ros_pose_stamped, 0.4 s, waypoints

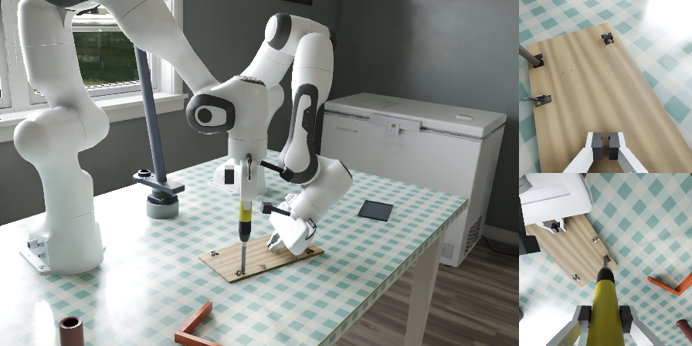R 423 -135 198, 3 0 -100, 64 -77 2, 29. L 412 8 23, -43 -52 -74, -77 64 0, 7. Camera 1085 -1031 635, -55 78 -31, 81 59 5
right_pose: {position: {x: 0.4229, y: -0.1355, z: 0.1980}, orientation: {x: 0.939, y: 0.342, z: 0.012, w: 0.004}}
right_gripper: {position: 0.0294}
left_pose: {position: {x: 0.4121, y: 0.0075, z: 0.0235}, orientation: {x: 0.394, y: -0.846, z: 0.154, w: 0.324}}
left_gripper: {position: 0.0065}

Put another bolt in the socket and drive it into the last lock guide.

right_pose: {position: {x: 0.4229, y: -0.1355, z: 0.1920}, orientation: {x: 0.941, y: 0.338, z: 0.008, w: -0.002}}
right_gripper: {position: 0.0000}
left_pose: {position: {x: 0.4117, y: 0.0077, z: 0.0195}, orientation: {x: 0.395, y: -0.846, z: 0.154, w: 0.324}}
left_gripper: {position: 0.0081}
